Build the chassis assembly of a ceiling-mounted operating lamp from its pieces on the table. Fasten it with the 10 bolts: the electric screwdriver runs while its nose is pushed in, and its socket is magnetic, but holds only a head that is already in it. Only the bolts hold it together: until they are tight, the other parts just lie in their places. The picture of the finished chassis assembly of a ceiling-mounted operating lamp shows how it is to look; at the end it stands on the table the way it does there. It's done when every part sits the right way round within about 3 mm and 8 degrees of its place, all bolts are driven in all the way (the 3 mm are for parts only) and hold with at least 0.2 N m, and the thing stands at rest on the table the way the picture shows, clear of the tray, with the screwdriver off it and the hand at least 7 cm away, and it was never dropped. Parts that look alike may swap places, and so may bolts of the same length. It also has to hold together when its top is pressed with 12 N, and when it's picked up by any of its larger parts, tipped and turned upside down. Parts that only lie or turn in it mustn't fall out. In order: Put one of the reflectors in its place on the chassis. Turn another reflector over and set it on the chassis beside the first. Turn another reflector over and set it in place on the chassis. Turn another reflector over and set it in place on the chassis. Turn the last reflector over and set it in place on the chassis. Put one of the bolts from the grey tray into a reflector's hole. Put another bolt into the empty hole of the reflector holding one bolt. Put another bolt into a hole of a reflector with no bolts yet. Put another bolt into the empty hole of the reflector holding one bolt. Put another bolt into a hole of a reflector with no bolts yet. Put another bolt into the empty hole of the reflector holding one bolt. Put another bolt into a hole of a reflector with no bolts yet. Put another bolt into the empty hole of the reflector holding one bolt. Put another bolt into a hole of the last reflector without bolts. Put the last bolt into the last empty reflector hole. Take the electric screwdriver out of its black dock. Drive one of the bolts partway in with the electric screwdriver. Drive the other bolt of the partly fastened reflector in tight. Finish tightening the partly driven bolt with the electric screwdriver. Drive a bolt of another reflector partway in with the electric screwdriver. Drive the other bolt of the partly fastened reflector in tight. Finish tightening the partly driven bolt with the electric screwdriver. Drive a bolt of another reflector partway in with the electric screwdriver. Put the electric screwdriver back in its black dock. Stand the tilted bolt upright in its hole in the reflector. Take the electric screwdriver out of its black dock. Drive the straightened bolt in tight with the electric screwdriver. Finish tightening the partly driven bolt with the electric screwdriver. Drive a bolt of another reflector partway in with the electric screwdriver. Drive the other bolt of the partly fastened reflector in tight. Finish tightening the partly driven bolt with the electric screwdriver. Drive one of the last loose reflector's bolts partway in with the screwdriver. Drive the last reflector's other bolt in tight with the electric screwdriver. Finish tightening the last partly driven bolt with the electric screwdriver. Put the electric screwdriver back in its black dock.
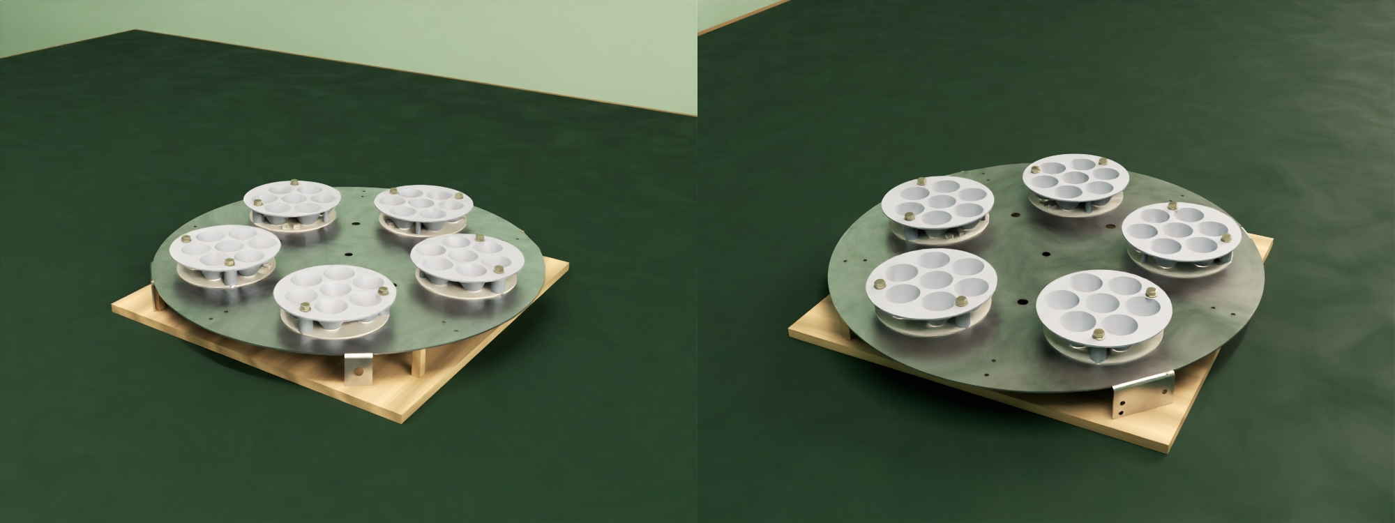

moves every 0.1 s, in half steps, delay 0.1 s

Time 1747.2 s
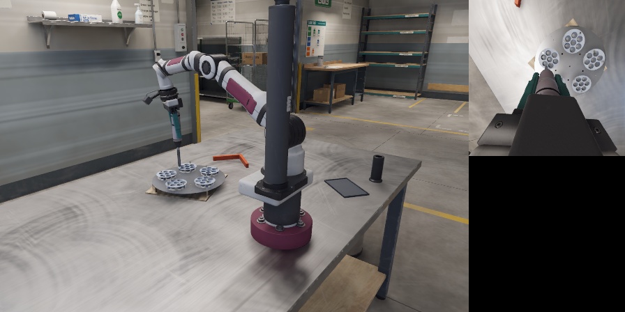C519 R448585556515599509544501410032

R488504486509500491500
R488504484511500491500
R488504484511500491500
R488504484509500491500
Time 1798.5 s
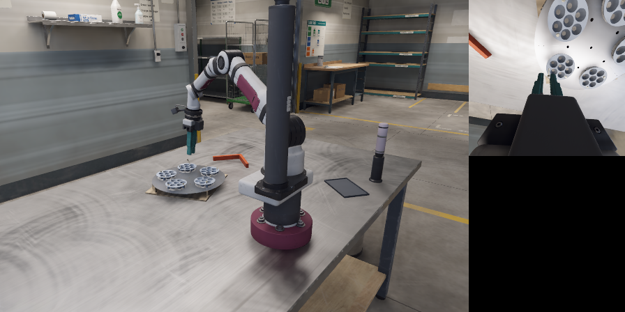C519 R457607566488599505455500410013

R496514501
hold
hold
hold
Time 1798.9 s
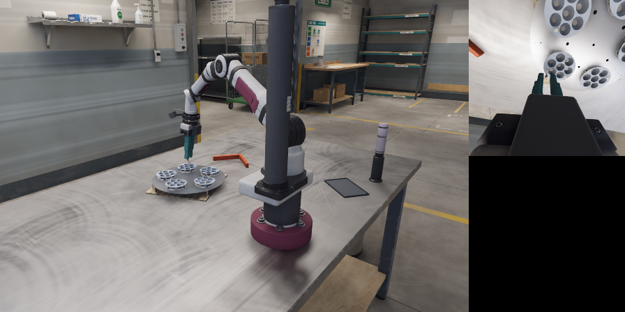C519 R455610566488599506455500410013

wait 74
R500504500
R502508500500502500500
R502512500
R500512500500502502500
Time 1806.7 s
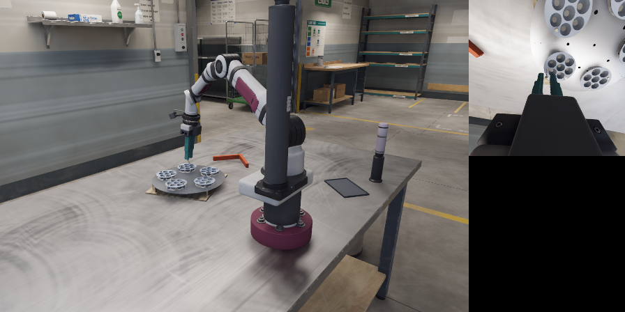C519 R455611566488599506455500411013

R500510500500502502500
R500508500500502500494
hold
hold
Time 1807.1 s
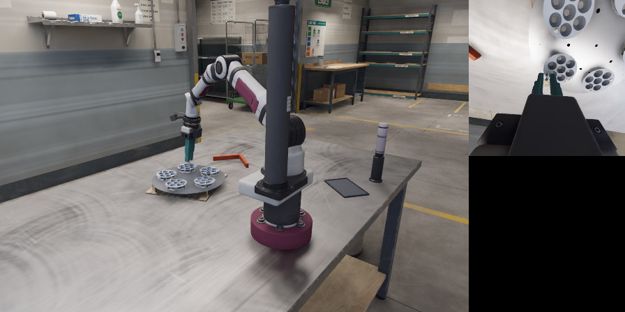C519 R456613566487599506454499411013

hold
R500500500500500500497
hold
hold
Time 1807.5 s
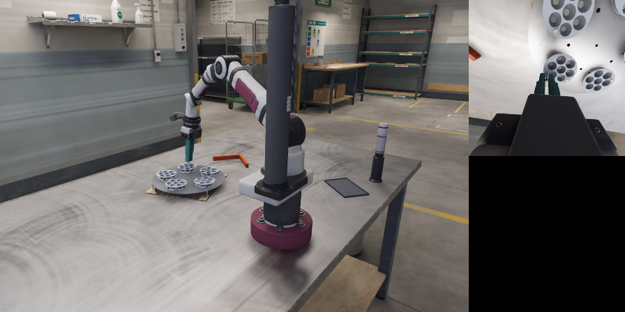C519 R455613566487599506454499411006

R500500500500500500505
hold
hold
hold
hold
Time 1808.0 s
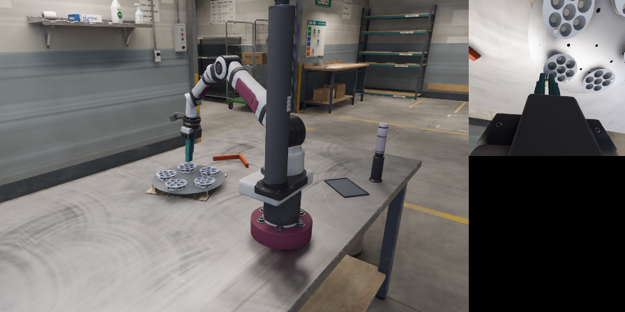C519 R455613566487599506454499411006

hold
hold
hold
hold
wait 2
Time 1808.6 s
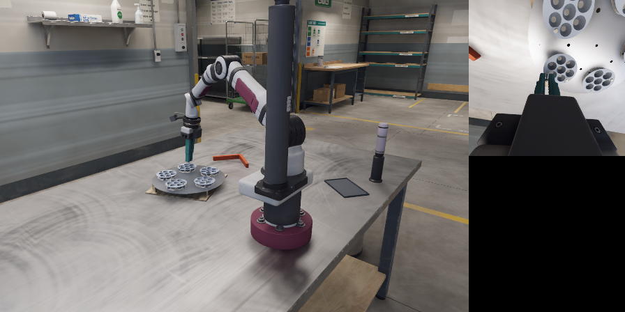C519 R455613566487599506454499411006

hold
hold
hold
hold
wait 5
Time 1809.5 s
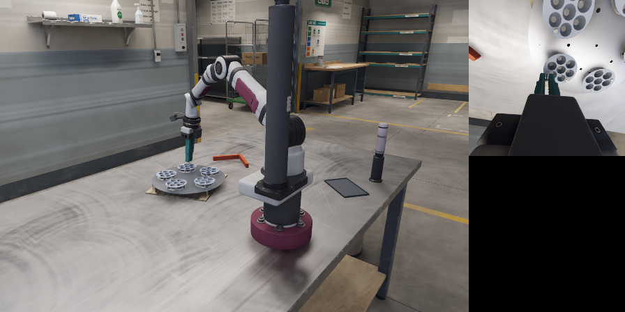C519 R455613566487599506454499411006

hold
hold
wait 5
R500498500
R498496502
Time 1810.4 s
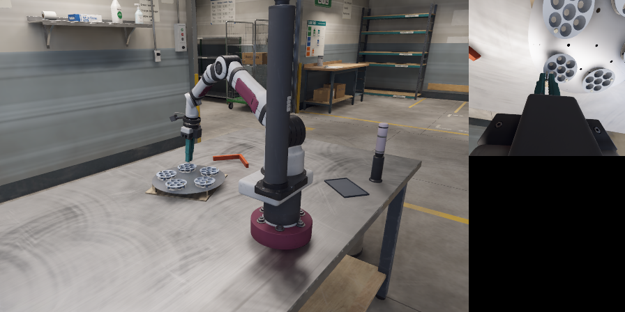C519 R455613566487599506454499411006

R498496502
R498496502
R496494501
R496494501
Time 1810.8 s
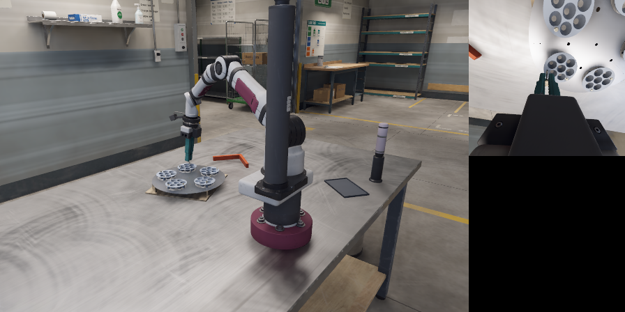C519 R455612566487599506454499411006

R498496500
hold
hold
hold
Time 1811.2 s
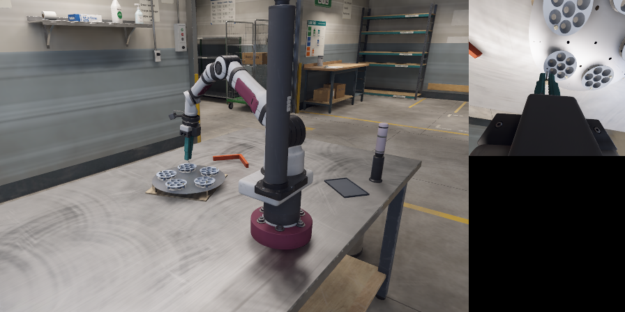C519 R455611566487599506454499411006

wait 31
R500498500502500502500
R500492500503500506500
R502488500506498515500
R504486499509498523500
R506484499512498528500
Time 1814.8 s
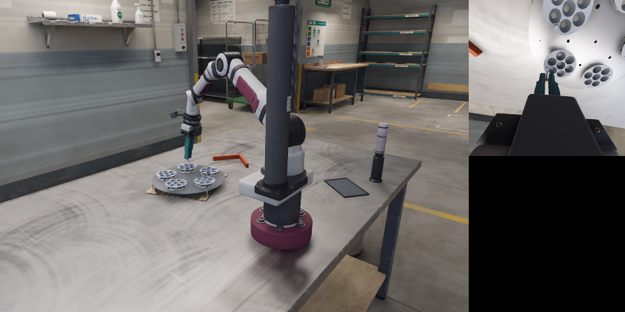C519 R455610566482598508454499411006

R505484497514498532500
R506486497514498532500
R506488497512500528500
R504490499511500524500
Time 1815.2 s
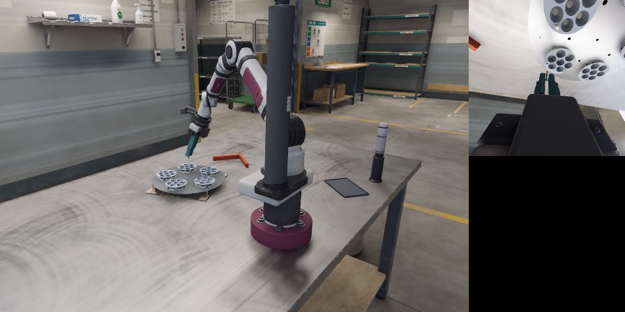C519 R456607566460590517456498410006

R504494499511498524500
R505498497509498521500
R504504499508500517500
R502512500508500513500
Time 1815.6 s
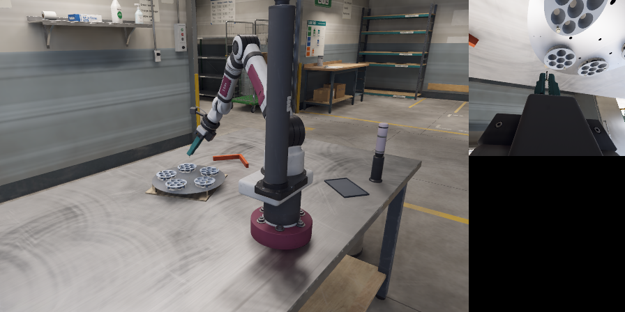C519 R457605565445580524457497410006

R502520502507500509500
R502522502503500505500
R500518500
R500512498
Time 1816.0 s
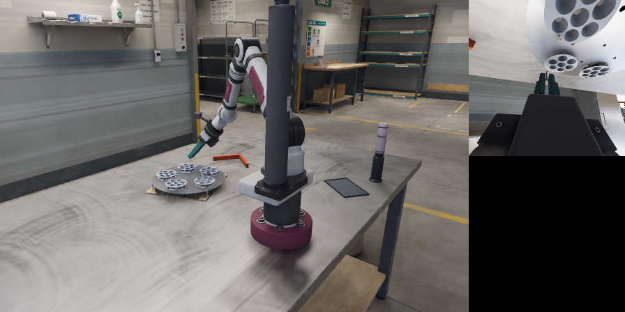C519 R457609565440575527457498410006

hold
hold
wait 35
R500502500
R498506500
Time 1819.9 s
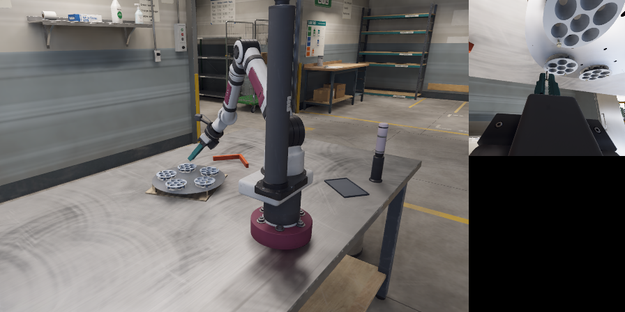C519 R457611565440575527457498410006

R498508502
R500506500
R500504500
R500502500
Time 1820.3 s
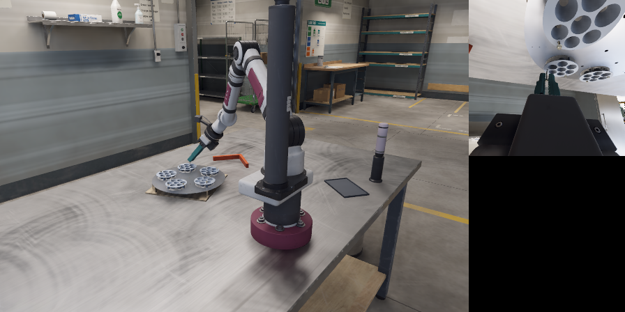C519 R457612565440575527457498410006

hold
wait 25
R500500500498500500500
R500500500496500497500
R500502500496500497500
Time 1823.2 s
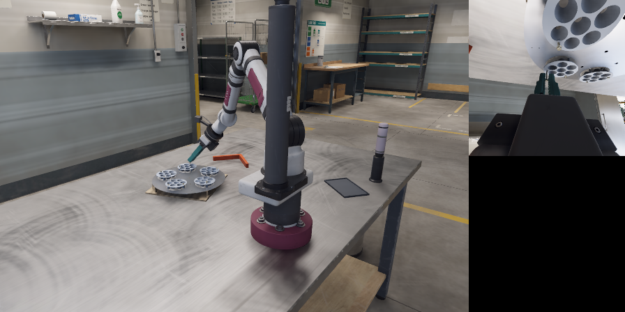C519 R457612565440575527457497410006

R500504500
R500504500
R500504500
R500504500
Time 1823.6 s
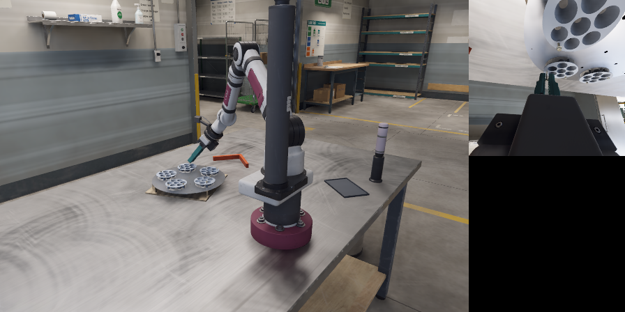C519 R457613565441576525457497410006

hold
hold
hold
hold
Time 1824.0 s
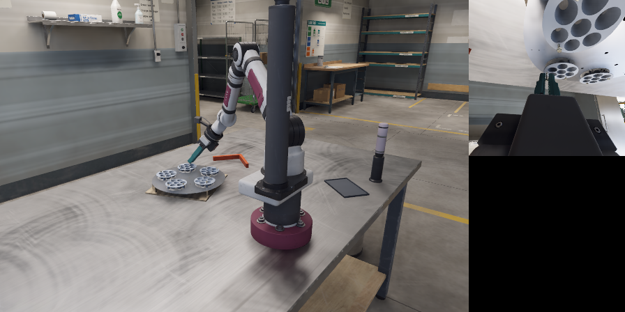C519 R457613565441576525457497410006

hold
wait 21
R500502500
R500504500
hold
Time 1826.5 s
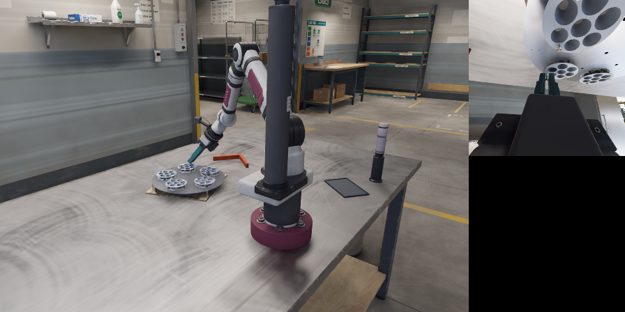C519 R457614565441576525457497410006

R500502500500500500515
R500502500500500500507
hold
hold
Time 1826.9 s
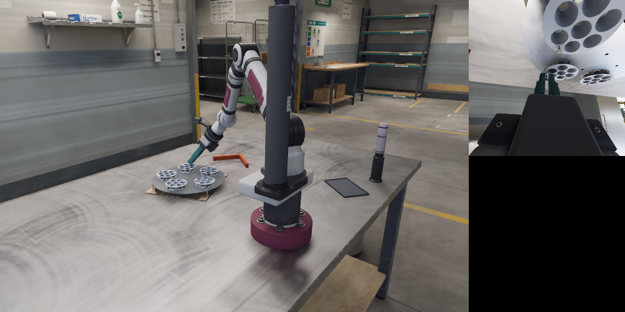C519 R457614565440576525457497410007

hold
hold
hold
hold
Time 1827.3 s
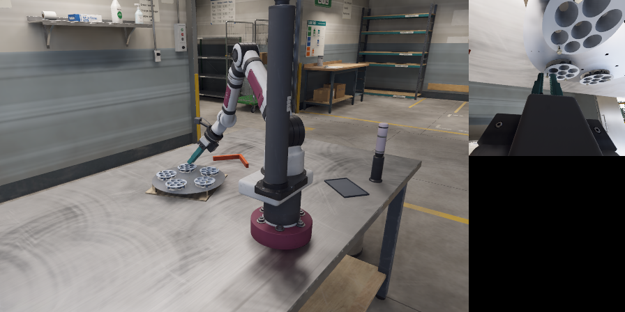C519 R457614565440576525457497410013

hold
hold
hold
hold
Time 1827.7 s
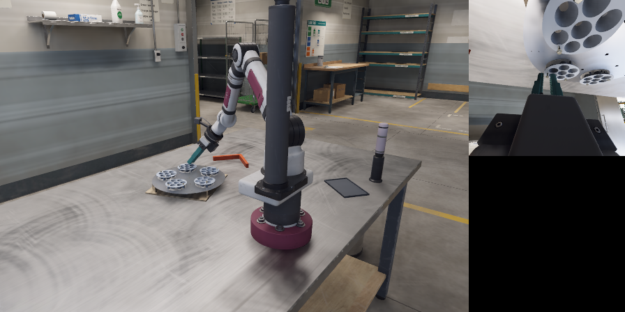C519 R457614565440576525457497410013

hold
hold
hold
hold
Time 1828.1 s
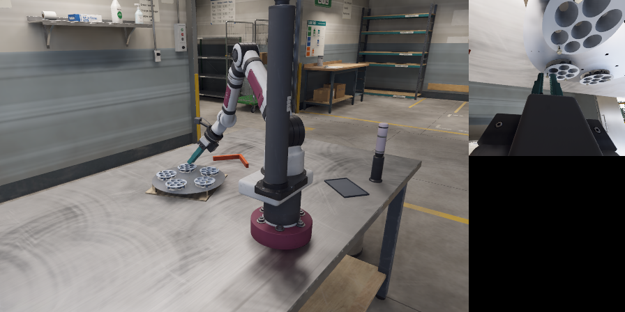C519 R457614565440576525457497410013

hold
hold
hold
hold
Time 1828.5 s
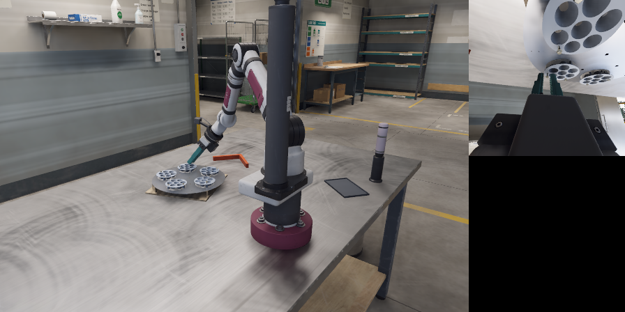C519 R457614565440576525457497410013

hold
hold
hold
hold
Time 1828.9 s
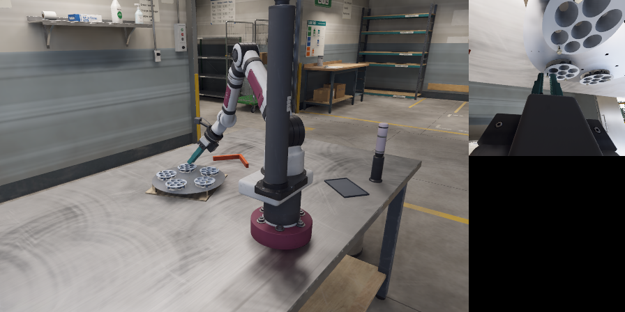C519 R457614565440576525457497410013

hold
hold
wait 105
R500498500
R500494500
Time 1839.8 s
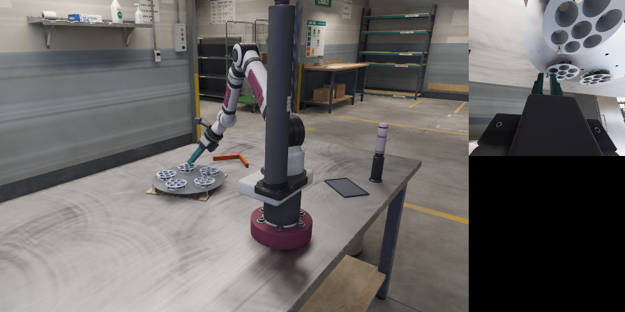C519 R457614565440576525457497410013

R502490500
R506480503500500498500
R514470504503498496500
R531462506507496493500
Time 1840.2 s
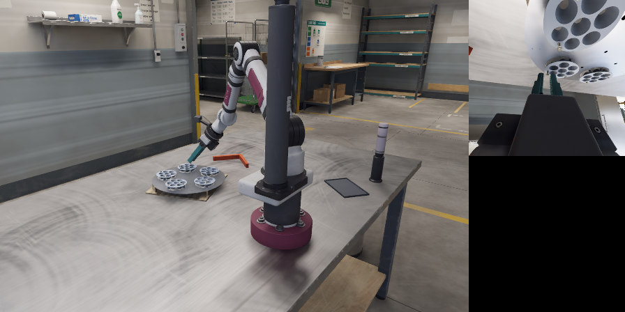C519 R458612565441577526457497410013

R551458513512496489504
R572458520514494484500
R588460524515490480509
R598464523515490478500
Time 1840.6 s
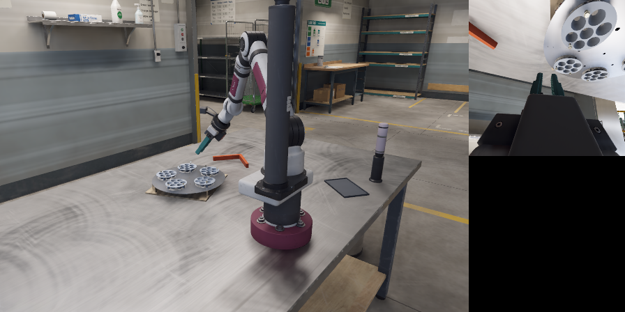C519 R468603568446579530460507408017

R602468520515490476506
R605468516513490476500
R607470515511490475505
R605472512509488475500
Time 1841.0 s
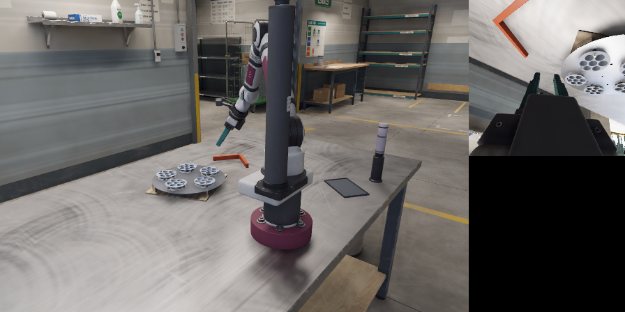C519 R489595573456583535470523407028

R604474508509488475505
R604474506507488475500
R607474502505488475506
R607476502504488474500
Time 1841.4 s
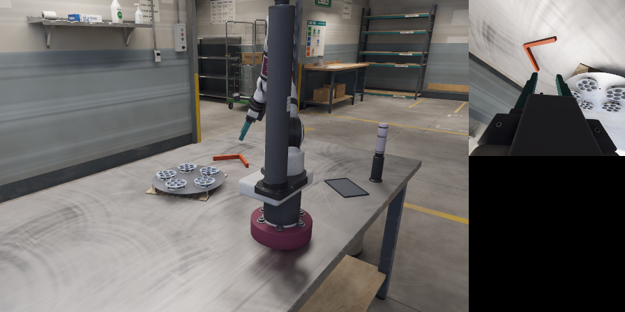C519 R512589575467587538483534407038

R607478502504488474505
R607476498501486476500
R606476494501486476505
R604478492499486476500
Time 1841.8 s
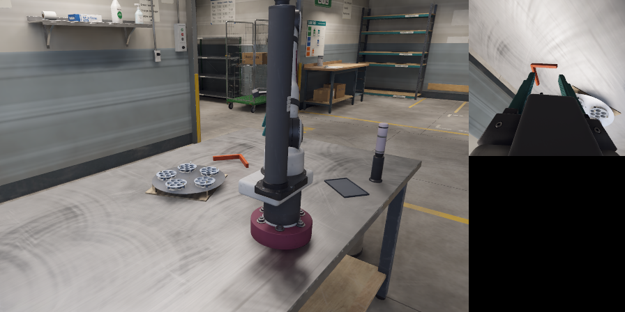C519 R534584575478590537499538408049

R602478490497486477504
R603478486497486479500
R605478484495486479500
R605478482495486479500
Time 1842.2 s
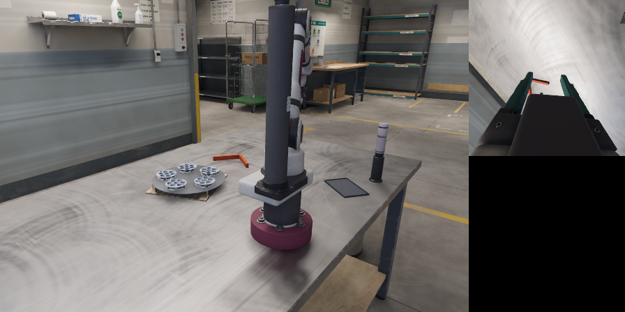C519 R556579573488593535514537408058

R605476482493486481500
R603478482493484481500
R602482480493484481500
R602484476490484483500
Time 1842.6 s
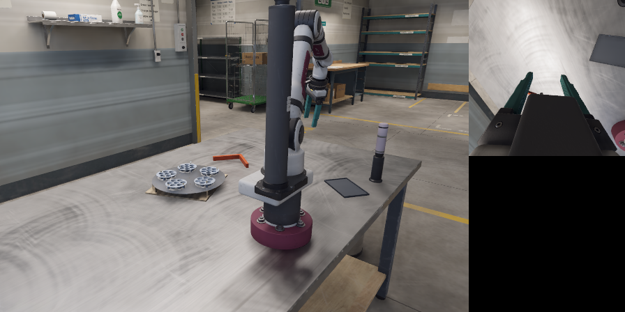C519 R578574569497595530529530409058

R602484474488484484500
R605482470488484486500
R605482468488482486500
R604484466487482488500
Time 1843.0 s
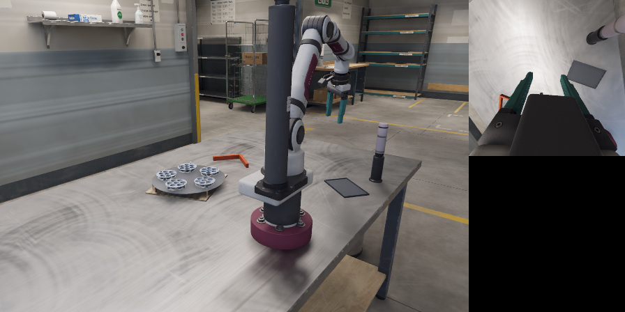C519 R600570563503597523543520412058

R600486463487482490500
R598488459487482490500
R594492458487482492500
R586498459489484494500
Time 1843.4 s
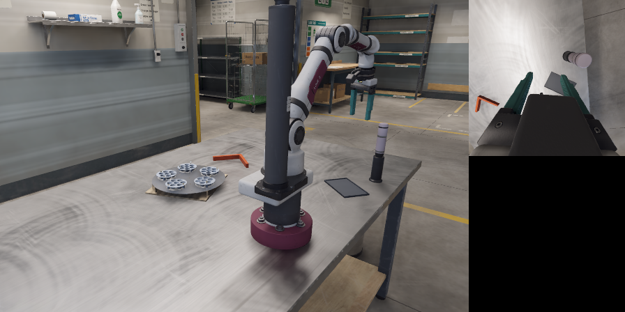C519 R621566555507599515556509417058

R573508466489486494500
R552522475493490495500
R532536484494494497500
R515546494
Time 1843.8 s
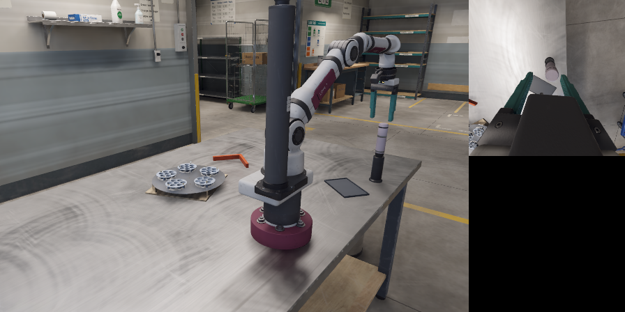C519 R637568548509599509564501423058

R504554501
R498558500
R498558498
R500552498
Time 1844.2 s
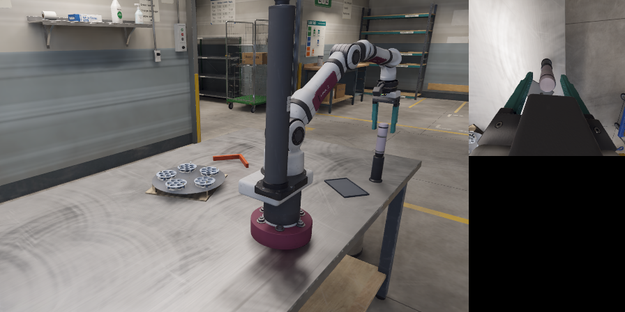C519 R638579547509599507565499424058

R500546500
R498536500
R498524500
R500512500
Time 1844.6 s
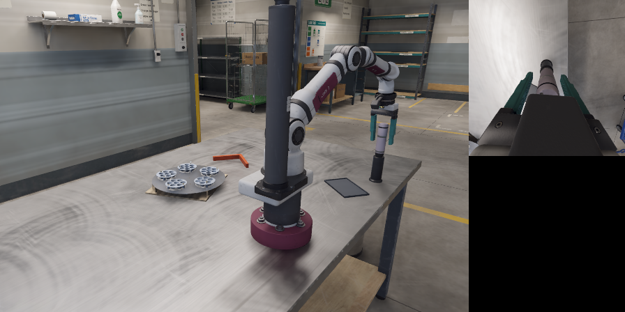C519 R638589547509599507565499424058

hold
hold
hold
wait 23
R500504500
